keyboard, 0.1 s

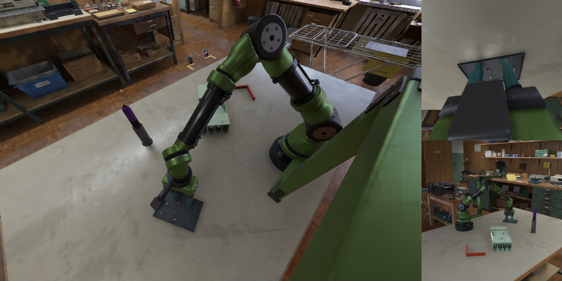R -97 514 121, -7 98 -21, 95 0 -31, 44. Camera 536, 0 81 58, 100 0 0

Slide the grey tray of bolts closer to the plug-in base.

> r8 w1 x25
